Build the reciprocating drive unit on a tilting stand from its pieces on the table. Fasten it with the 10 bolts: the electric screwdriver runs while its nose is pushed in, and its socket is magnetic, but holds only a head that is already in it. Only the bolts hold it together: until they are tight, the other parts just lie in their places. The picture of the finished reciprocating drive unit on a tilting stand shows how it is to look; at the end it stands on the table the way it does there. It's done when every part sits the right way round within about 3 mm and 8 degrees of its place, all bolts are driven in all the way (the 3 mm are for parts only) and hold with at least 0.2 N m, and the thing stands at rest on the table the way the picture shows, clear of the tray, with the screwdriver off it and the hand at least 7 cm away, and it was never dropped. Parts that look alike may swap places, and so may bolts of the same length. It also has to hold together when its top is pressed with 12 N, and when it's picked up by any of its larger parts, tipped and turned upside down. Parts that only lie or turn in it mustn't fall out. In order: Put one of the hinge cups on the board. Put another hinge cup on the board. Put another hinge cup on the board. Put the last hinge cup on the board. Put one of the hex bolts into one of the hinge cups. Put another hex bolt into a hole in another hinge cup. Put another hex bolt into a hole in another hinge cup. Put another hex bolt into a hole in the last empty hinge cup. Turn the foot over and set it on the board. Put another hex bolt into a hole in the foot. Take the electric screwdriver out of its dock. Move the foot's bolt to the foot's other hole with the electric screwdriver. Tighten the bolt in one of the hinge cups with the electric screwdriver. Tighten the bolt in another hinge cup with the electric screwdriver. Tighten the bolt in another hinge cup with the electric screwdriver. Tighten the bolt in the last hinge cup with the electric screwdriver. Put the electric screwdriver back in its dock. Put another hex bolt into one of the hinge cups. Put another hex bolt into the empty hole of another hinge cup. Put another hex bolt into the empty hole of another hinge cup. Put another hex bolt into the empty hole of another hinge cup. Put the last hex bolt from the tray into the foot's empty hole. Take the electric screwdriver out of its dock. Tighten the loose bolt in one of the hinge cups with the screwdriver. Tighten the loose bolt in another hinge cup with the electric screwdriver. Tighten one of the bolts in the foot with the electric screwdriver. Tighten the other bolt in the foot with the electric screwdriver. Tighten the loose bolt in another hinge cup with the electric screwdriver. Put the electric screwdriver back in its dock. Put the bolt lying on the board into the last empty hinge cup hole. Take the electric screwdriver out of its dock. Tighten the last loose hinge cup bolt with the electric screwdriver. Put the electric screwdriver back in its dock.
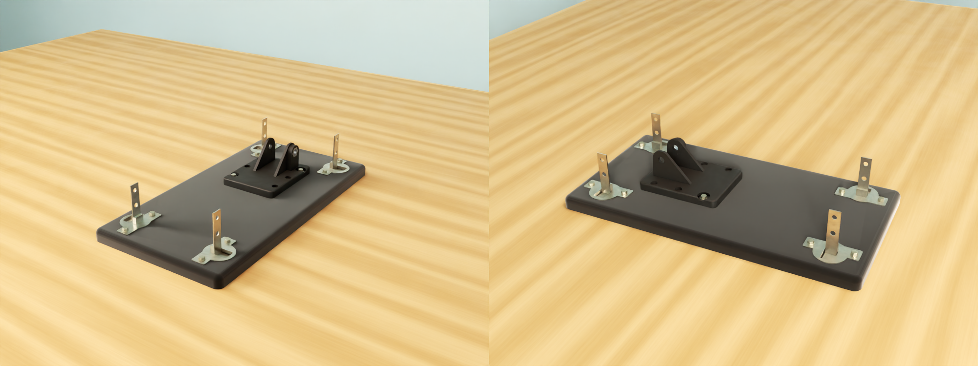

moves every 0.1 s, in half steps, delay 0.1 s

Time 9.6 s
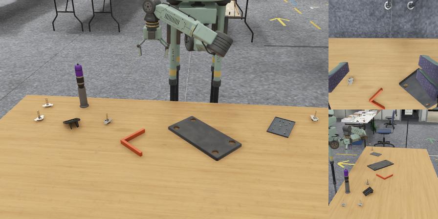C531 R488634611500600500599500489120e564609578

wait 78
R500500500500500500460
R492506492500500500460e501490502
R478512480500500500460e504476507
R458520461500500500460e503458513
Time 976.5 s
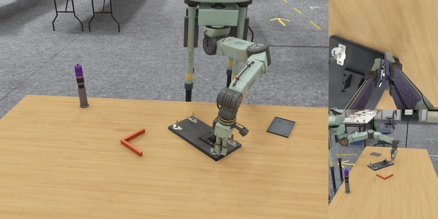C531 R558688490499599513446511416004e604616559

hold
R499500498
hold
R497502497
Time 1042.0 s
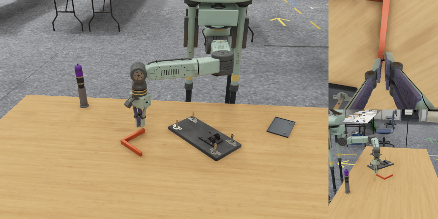C531 R475687536500600500424500564005e564622553

hold
hold
R500500498
hold
hold
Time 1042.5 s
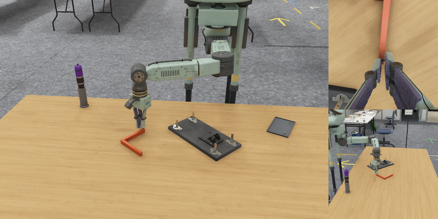C531 R475687536500600500423500564005e564622553

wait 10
R500502502
R500506502
R501508502
R501508502
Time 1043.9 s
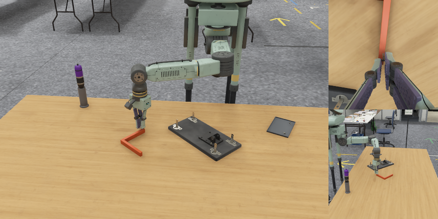C531 R475688537500600500423500564005e564623553

R502506500
hold
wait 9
R500502500
hold
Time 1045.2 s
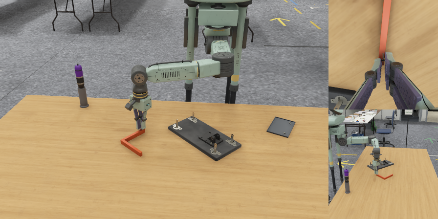C531 R476689537500600500423500564005e565623553

R500502500
hold
hold
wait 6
R500500500500500500514
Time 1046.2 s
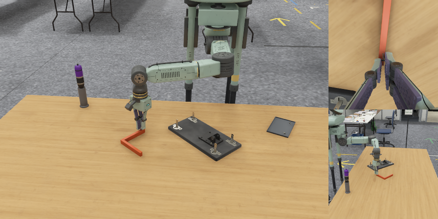C531 R476689537500600500423500564005e565623553

R500500500500500500506
hold
hold
hold
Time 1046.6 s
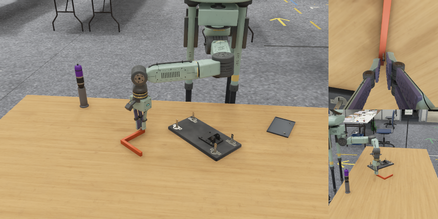C531 R476689537500600500423500564012e565623553

hold
R500498500
R500496500
R500488500
R500476500
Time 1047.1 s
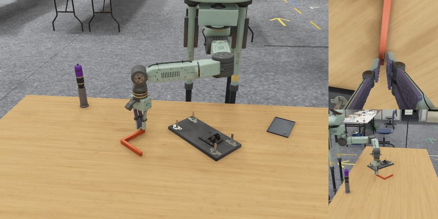C531 R476687537500600500423500564012e565623553

R502468500493500504504
R504474501482500514500e541476500
R505486503469500525500
R507498506458500535497
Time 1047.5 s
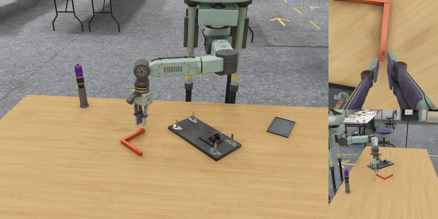C531 R476683537491599488423500564016e572619553

R508506508451500539500
R510508511448500543500
R507508512448500543500
R506506510448500543500
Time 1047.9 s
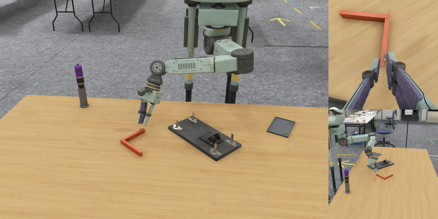C531 R478685539461578452423501564013e589622554

R504504509449502541500
R506504510448502543500
R506504510449500541500
R505506505456500537500
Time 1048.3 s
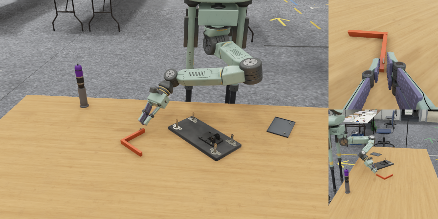C531 R479685541444547432423500564013e599638557

R503510503464500528500
R500518498477500517500
R498520493488498507500
R496516493
